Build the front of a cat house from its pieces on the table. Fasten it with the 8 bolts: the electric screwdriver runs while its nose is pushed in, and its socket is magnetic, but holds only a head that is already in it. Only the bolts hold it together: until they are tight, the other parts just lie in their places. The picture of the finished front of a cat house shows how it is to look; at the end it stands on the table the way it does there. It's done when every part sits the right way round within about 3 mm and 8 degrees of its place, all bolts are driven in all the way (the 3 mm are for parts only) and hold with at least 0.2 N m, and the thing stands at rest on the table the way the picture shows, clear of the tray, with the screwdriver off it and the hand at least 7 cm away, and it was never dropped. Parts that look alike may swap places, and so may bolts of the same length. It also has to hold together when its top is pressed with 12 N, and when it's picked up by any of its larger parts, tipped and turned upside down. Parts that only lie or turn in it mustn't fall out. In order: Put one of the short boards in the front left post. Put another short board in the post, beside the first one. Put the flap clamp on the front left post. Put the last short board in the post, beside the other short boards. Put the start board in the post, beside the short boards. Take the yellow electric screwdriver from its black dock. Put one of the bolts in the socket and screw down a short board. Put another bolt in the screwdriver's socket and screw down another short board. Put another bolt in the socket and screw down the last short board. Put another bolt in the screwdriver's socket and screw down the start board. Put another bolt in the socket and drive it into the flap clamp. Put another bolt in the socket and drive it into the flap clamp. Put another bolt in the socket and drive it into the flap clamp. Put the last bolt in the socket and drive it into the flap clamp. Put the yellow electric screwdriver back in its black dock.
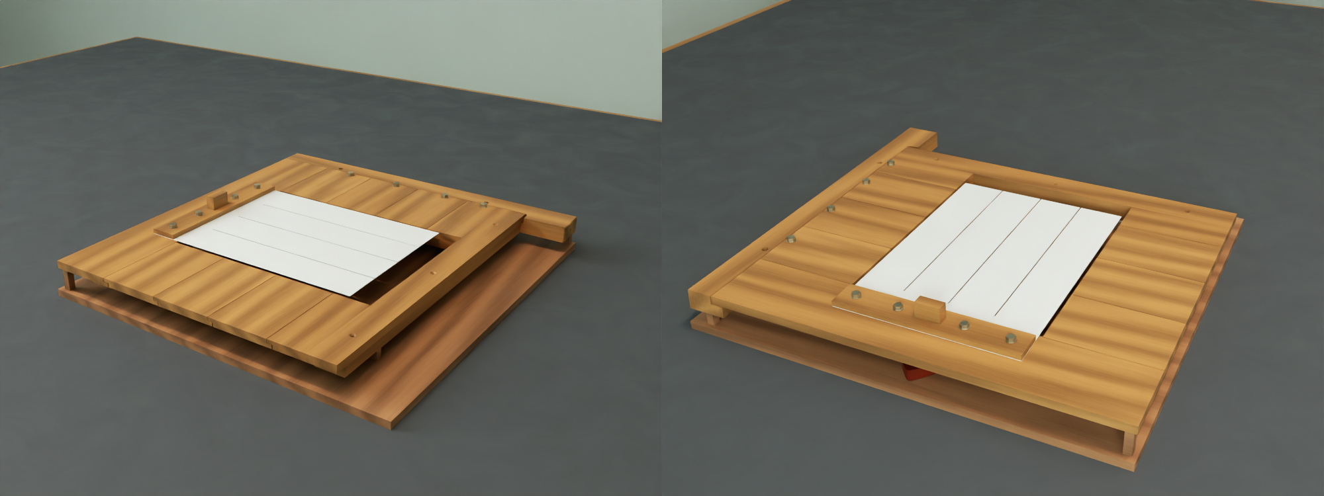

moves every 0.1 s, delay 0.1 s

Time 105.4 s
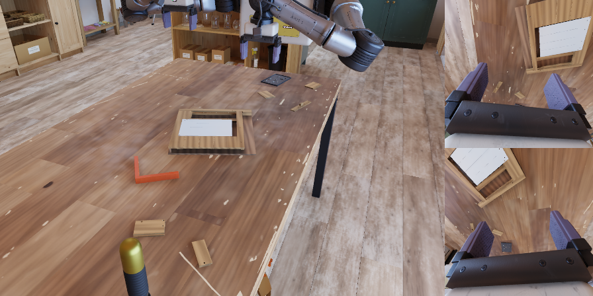C531 R462575584500600499408500539094e410565636 L530588531500600500408500539094e603576514

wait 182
R500497500 L500497500
R500490500e500490500 L500490500e500490500
R500481500e500480501 L500481500e500480500
R500475500e500474501 L500475500e501474500
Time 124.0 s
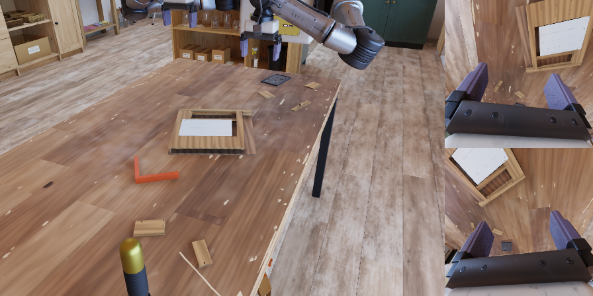C531 R462570584500600499408501539094e410561636 L530583531500600500408500539094e603571514

R500474500e500473501 L500473500e500473500
R500472500e500471500 L500472500e500472501
R500473500e500473500 L500473500e500473501
R500478500e501478501 L500478500e501477501
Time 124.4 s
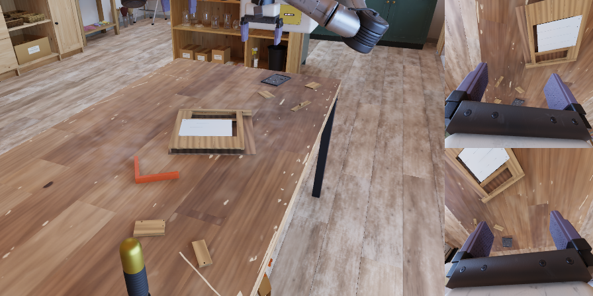C531 R462558584500600499408500539094e410549636 L530571531500600500408500539094e603559514

R500485500 L500485500
R500493500e501492500 L500493500
L500498500
hold
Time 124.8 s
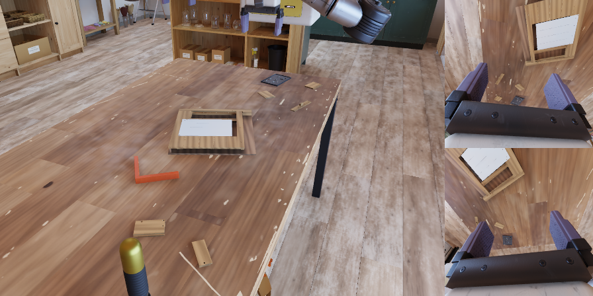C531 R462554584500600499408501539094e410544636 L530567530500600500408500539094e603554514

hold
hold
hold
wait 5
R503502498500503500500
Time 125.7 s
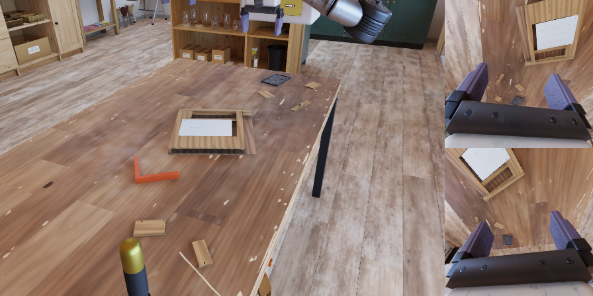C531 R462554584500600499408500539094e410544636 L530567531500600500408500539094e603554514

R507507494500508500500e500495495
R515516489500517500500e501490492 Le500500500
R523525486500526500500e503488485
R529531482500532500500e505494476
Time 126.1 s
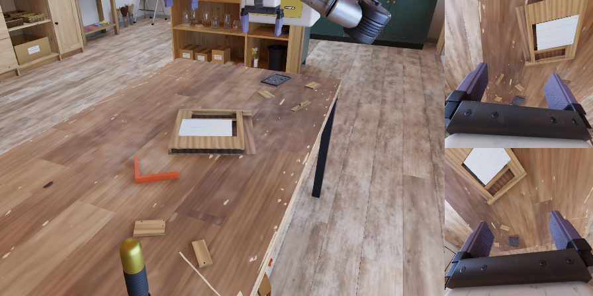C531 R467559581500600499417500556094e410541631 L530567531500600500408500539094e603553514

R533534480500535500500
R535534482499536500500
R535534485499537500500
R535535488500538499500e515519466
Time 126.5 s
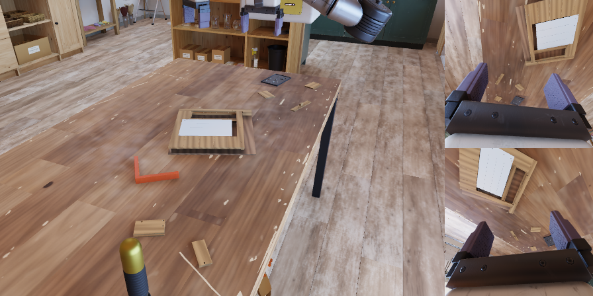C531 R481574573499600500457500590094e416547616 L530567530500600500408500539094e603554514

R536536489500538499500
R537536490499538500500
R539537490499539500500
R540538494500539500500
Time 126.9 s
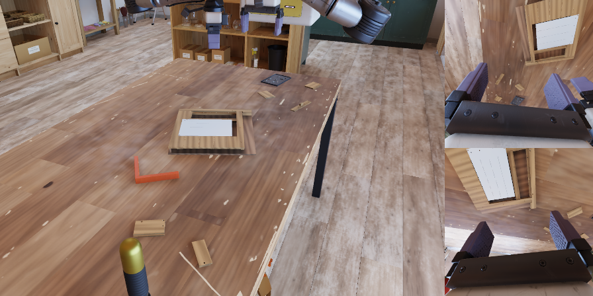C531 R497590569499600500514500599094e425557601 L530567530500600500408500539094e603555514

R539538499500539500500
R537538502499539500500
R536539504499539499500
R535538506500539499500
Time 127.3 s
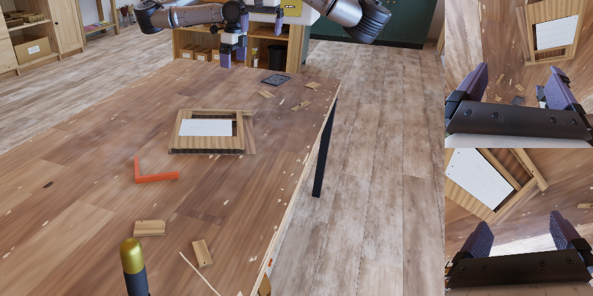C531 R514607568500600501567500574094e438573592 L530567530500600500408500539094e603555514

R536537508500539500500
R537535511499538500500e531527493
R536535513500537500500
R534534515500536500500
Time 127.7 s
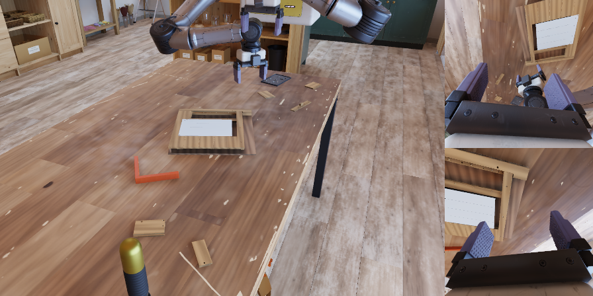C531 R531623572500600501597499524094e453588590 L530567531500600500408500539094e603554514

R534534517500536500500e531531503
R533532518499535500500e529524502
R531530517499533500500e528526507
R525524515500526499500e522518505
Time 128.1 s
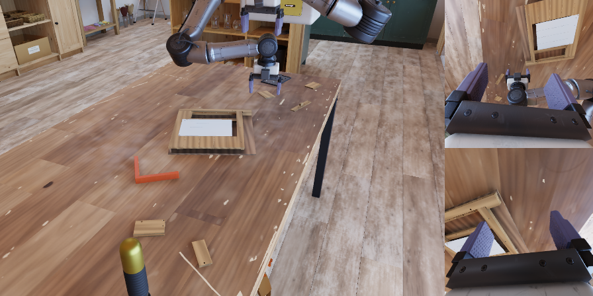C531 R545638580501600501596500471094e466601593 L530567530500600500408500539094e603554514

R517517512500518499500e514509502
R507509507500510500500
R502503503500504500500
hold
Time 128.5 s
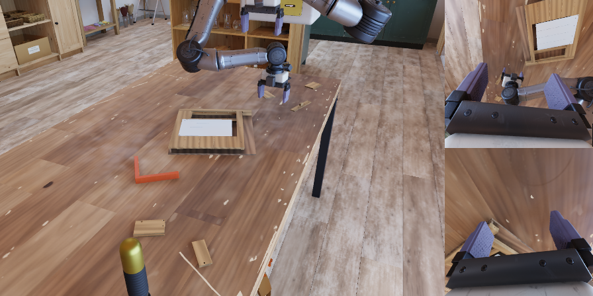C531 R551645584501600501586499449094e470604594 L530567530500600500408500539094e603554514

hold
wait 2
B499500501
B492500507
B482500515
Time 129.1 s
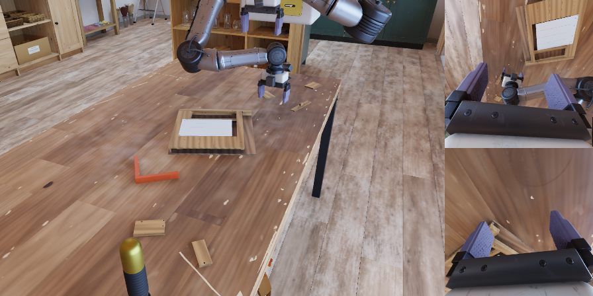C531 R552644584501600501586499449094e471604594 L530567531500600500408500539094e605554516

B472500524
B463501532
B454503539
B446504545
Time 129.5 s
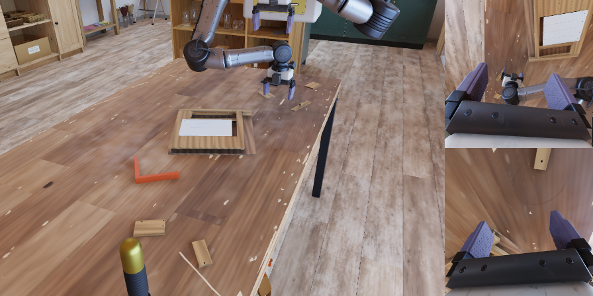C531 R561644596501600501590499456094e482604600 L544567541500600500405500531094e622554534

B441506550
B437509553
B436512555
B436515556
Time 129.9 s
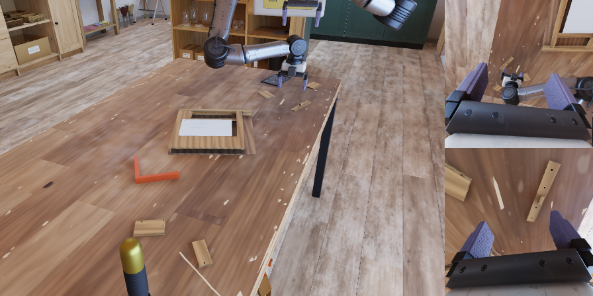C531 R580644621501600501596499471094e502604613 L572567564500600500401500516094e651554570

B437517555
B441519552
B447520548
B453519543
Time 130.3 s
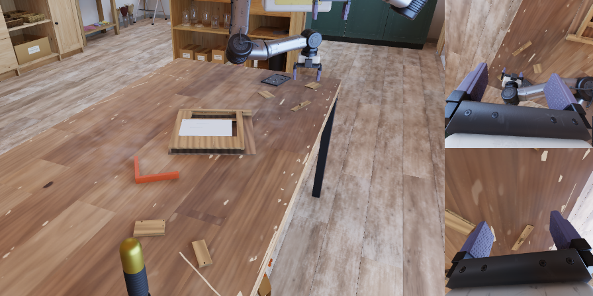C531 R601645649501600501599499487094e525604627 L602567591500600500400500499094e679554609

B461518537
B470516529
B479511521
B488506512
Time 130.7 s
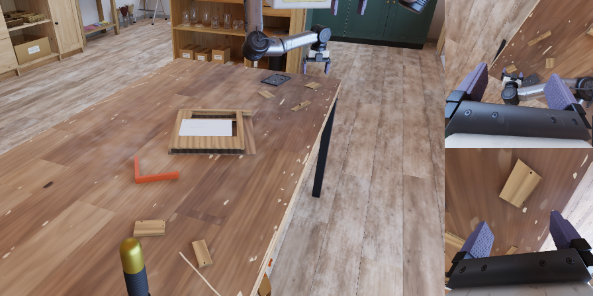C531 R614645667501600501600499498094e538604636 L621567610500600500401500489094e693554632

hold
hold
hold
hold
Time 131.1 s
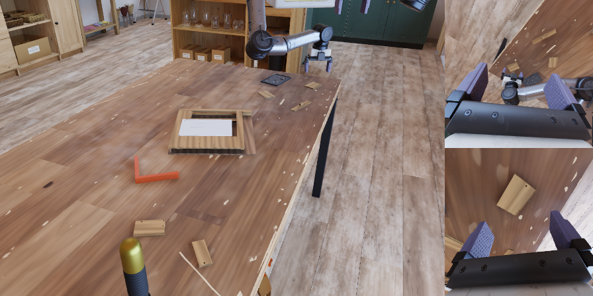C531 R614644669501600501600499499094e539604636 L622567611500600500401500488094e694554634

hold
hold
hold
hold
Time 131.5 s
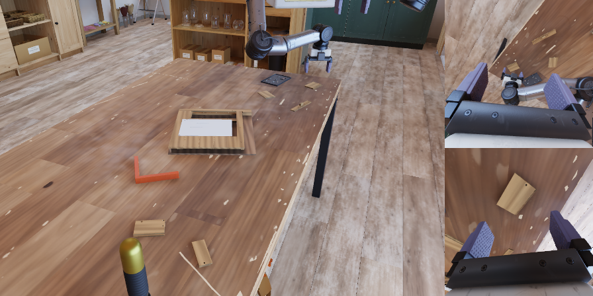C531 R614644669501600501600499499094e539604636 L622567611500600500401500488094e694554634

hold
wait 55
R500501500500499500500
R499504501500494500500
R499508501500487500500
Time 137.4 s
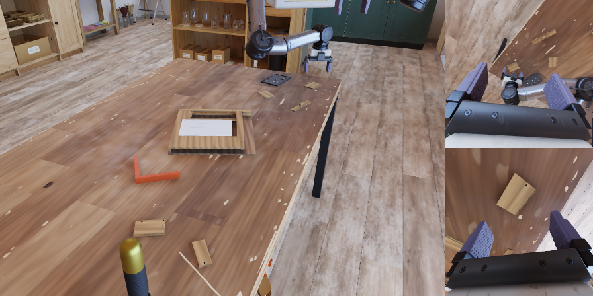C531 R614645669501600501600499503094e539604636 L622567611500600500401500488094e694554634

R499514502500479500500
R499519504500473500500
R498521506500469500500
R499520506500469500500
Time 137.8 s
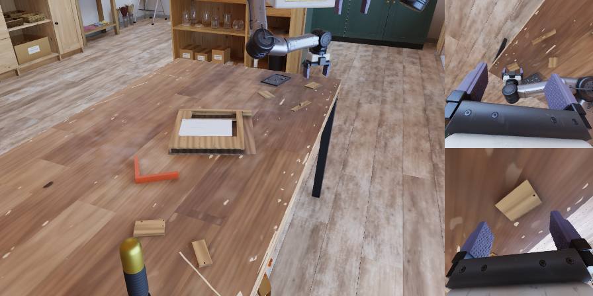C531 R614653671500600501591499541094e541602634 L622567611500600500401500488094e694554634

R499520505500473500500
R499519503500478500500
R499516502500487500500
R500512501500494500500e503499499
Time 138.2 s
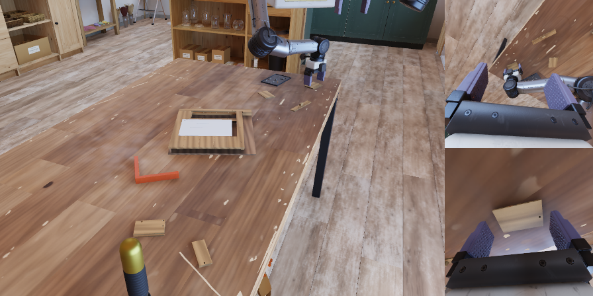C531 R613661673500600501573500568094e543600633 L622567611500600500401500488094e694554634

R500508501
R500504500500500500497
hold
hold
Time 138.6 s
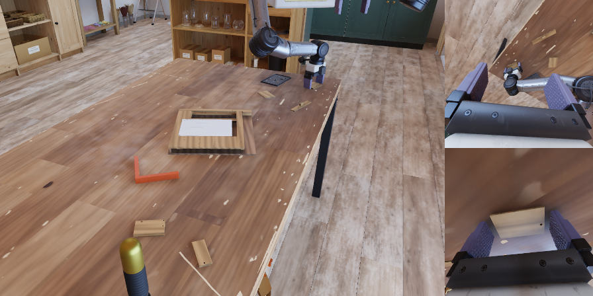C531 R613663673500600501572499569092e544600633 L622567611500600500401500488094e694554634

R500500499500500500497
hold
R500500500500500500497
hold
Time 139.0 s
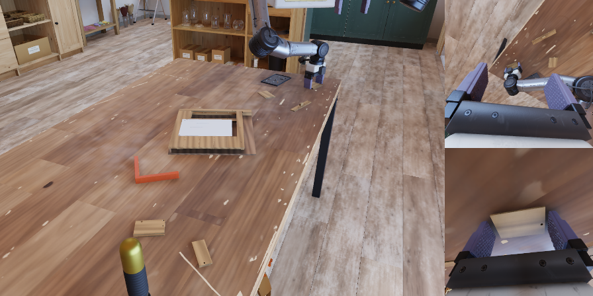C531 R613664673500600501572499569086e544600633 L622567611500600500401500488094e694554634

R500500500500500500497
R500500500
R500500500500500500497
hold
